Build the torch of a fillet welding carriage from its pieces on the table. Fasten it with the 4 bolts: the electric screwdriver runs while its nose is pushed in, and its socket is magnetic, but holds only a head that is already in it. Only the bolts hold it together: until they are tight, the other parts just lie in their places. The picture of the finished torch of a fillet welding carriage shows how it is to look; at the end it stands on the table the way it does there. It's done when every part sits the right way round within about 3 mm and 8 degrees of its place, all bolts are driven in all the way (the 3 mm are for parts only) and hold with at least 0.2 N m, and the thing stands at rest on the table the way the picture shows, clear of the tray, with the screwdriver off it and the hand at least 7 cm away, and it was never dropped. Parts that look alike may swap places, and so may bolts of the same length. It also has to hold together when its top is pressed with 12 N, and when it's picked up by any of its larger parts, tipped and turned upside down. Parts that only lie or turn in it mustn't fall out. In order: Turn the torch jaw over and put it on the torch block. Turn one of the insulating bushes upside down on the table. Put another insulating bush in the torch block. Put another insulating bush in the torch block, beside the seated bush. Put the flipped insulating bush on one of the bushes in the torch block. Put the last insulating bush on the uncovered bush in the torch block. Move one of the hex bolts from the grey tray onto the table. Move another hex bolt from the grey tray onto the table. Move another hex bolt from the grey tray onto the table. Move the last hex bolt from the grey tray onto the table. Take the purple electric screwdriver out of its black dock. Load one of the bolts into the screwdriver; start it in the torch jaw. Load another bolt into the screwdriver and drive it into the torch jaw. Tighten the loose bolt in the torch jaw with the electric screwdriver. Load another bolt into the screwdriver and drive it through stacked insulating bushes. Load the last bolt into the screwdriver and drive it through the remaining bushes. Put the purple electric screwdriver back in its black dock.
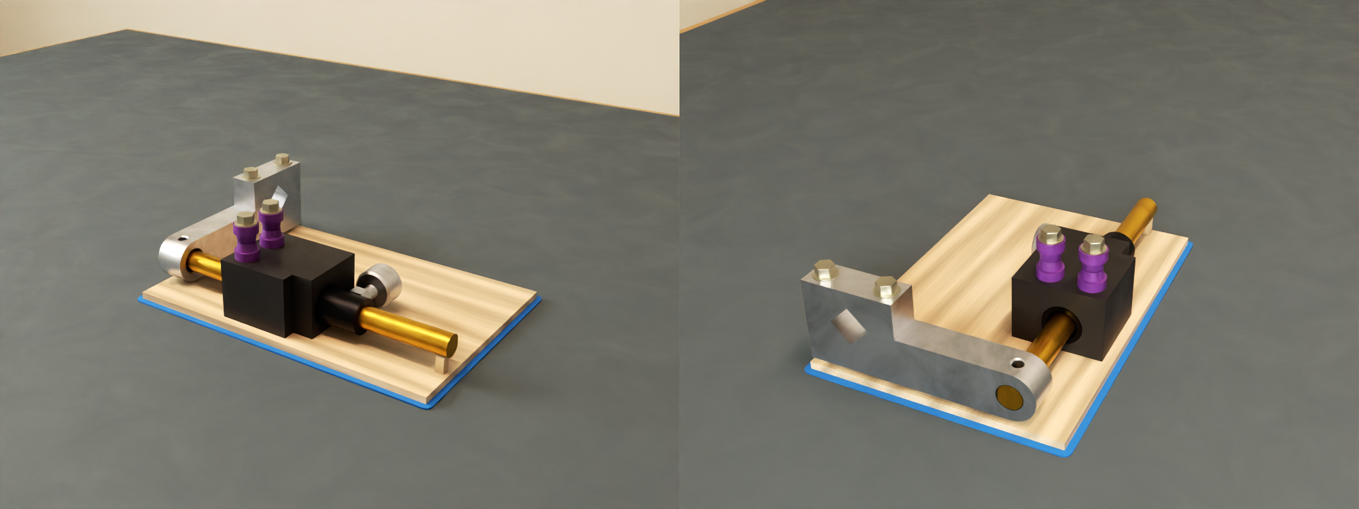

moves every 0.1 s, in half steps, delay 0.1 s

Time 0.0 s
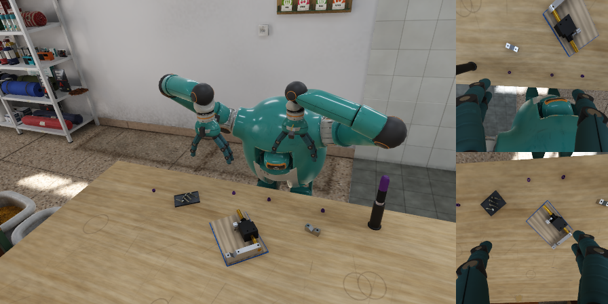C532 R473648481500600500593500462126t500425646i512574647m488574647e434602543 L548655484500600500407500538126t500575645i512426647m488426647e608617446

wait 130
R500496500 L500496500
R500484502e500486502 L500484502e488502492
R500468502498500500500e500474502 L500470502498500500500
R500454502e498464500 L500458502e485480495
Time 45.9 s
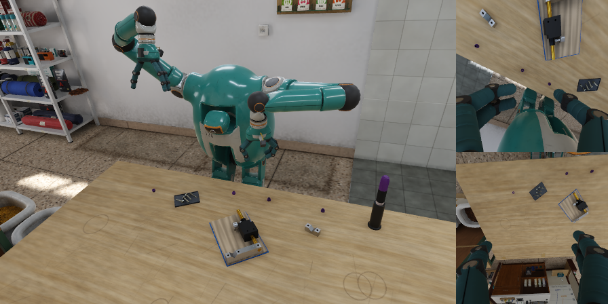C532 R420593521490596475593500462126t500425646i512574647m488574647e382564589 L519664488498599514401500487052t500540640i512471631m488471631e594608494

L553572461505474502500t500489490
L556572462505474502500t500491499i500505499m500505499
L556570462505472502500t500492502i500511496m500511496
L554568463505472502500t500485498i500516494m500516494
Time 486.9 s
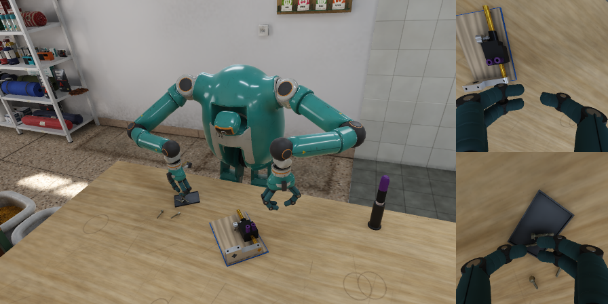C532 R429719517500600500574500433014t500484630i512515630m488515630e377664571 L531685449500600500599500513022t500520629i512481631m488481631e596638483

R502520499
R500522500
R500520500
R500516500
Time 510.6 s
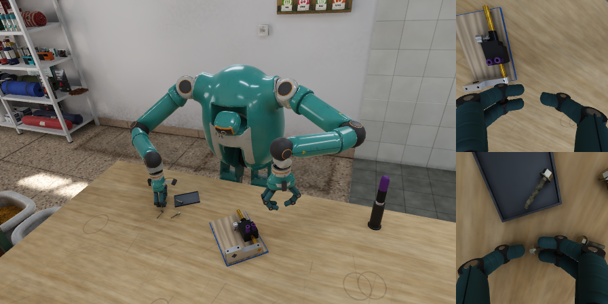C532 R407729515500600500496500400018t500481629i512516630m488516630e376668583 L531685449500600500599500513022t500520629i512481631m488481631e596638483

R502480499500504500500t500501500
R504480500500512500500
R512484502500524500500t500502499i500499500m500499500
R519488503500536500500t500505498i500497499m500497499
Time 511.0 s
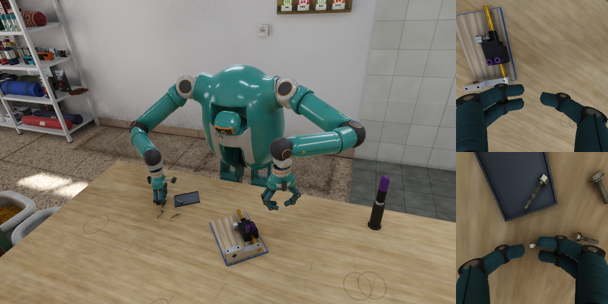C532 R407725515500600500492500400018t500481629i512516630m488516630e376667583 L531685449500600500599500513022t500520629i512481631m488481631e596638483

R523492503502546499500t500508496i500494497m500494497
R528490504500556500500t500508496i500493497m500493497
R528488506500560500500t500505498i500495498m500495498
R529488507500562500500t500495504i500504503m500503503e510512494
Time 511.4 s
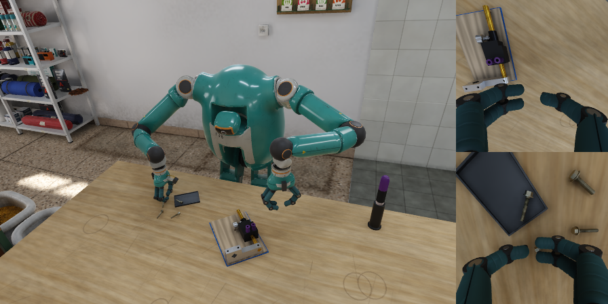C532 R413722516500600500453500412004t500489626i512510628m488511628e380673582 L531685448500600500599500513022t500520629i512481631m488481631e596638483

R529488507500562500500t500494504m500505503e502498488
R531488507500560500500e497490486
R530488505500562500500e495486483
R530488505500562500500e492480480
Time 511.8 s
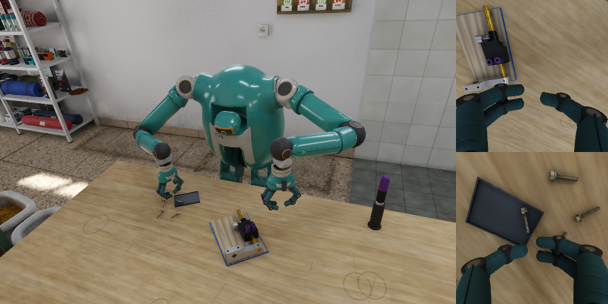C532 R420720517500600500418500442013t500485629i512515631m488514630e379671579 L531685448500600500599500513022t500520629i512481631m488481631e596638483

R530488505501562497500e496488480
R530488505501562497500e499494483
R528490506500562500500e501494482
R528488506500560500500e501490480
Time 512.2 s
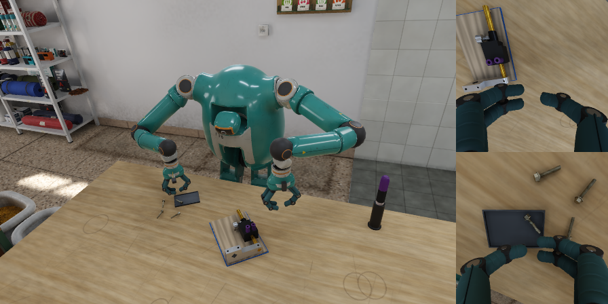C532 R426717518501600500402501480014t500484629i512515631m488515630e379669576 L531685449500600500599500513022t500520629i512481631m488481631e596638483

R528490506500562500500
R529490503500562500500e519520488
R528488504500556500500
R524490505500548500500
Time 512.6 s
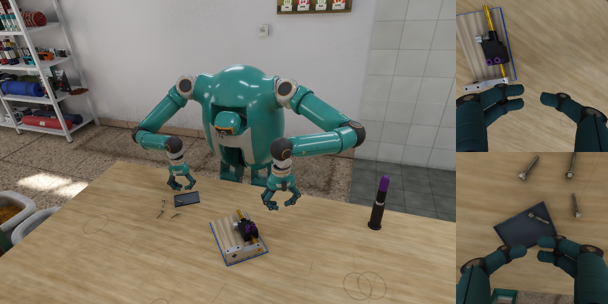C532 R432715520500600500404500526014t500484629i512515631m488515630e381671573 L531685449500600500599500513022t500520629i512481631m488481631e596638483

R517498504500536500500
R512506502500522500500
R507514501500512500500
R500516500
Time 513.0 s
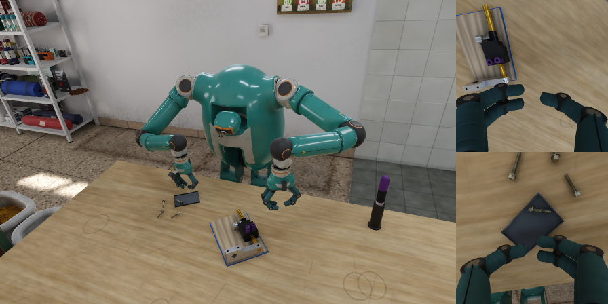C532 R436714520500600499414500552014t500484629i512515631m488515630e385675572 L531685449500600500599500513022t500520629i512481631m488481631e596638483

R498512501
hold
hold
hold
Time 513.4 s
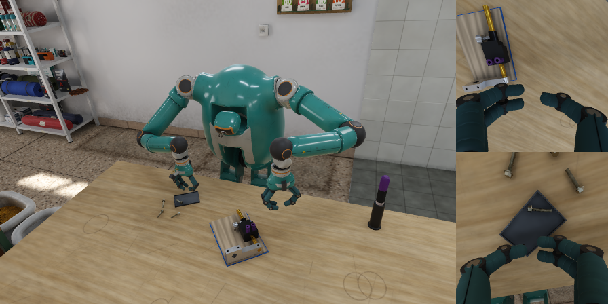C532 R436717520500600499416500554014t500484629i512515631m488515630e385676573 L531685449500600500599500513022t500520629i512481631m488481631e596638483

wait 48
R494500492502504499500
R481500471502512499500
R471504451500516500500
R467510447500518500500
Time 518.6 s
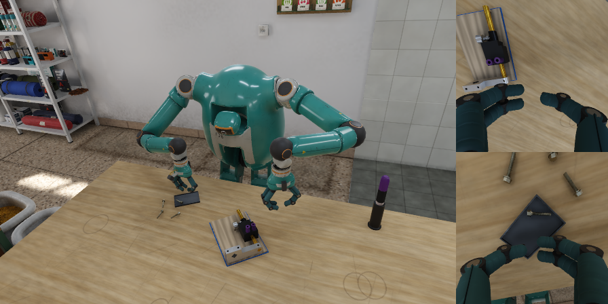C532 R433717516500600500419500558014t500484629i512515631m488515630e386675571 L531685449500600500599500513022t500520629i512481631m488481631e596638483

R473514455500516500500
R486518476500510500500
R496520495e499500503
R501520502
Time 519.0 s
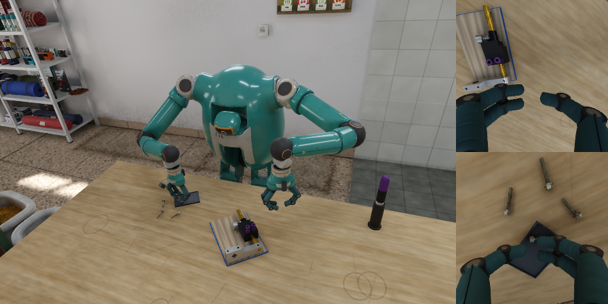C532 R429720509501600501425500566014t500484629i512515631m488515630e387675569 L531685448500600500599500513022t500520629i512481631m488481631e596638483

R500518500
R500516500
R501514502
R501510502
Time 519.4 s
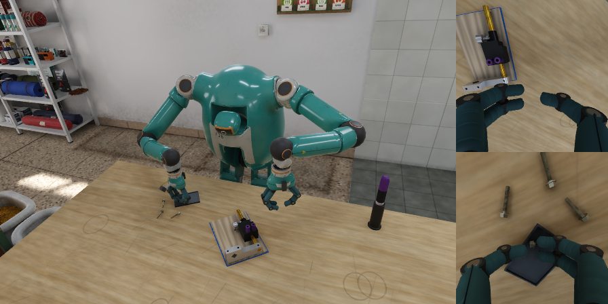C532 R429724509500600500425500566014t500484629i512515631m488515630e387676570 L531685449500600500599500513022t500520629i512481631m488481631e596638483

R500506500
hold
hold
hold
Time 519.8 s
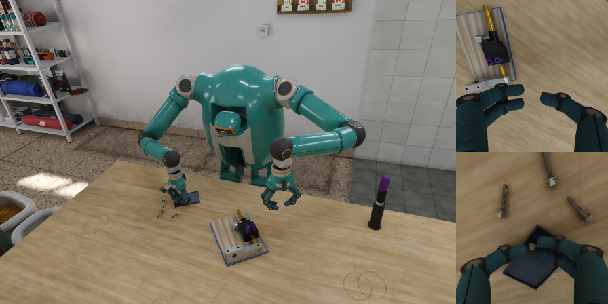C532 R429725509500600500425500566014t500484629i512515631m488515630e387676570 L531685449500600500599500513022t500520629i512481631m488481631e596638483

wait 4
R500502500
R503506501
R503508501
R501508502498500501500
R500506500
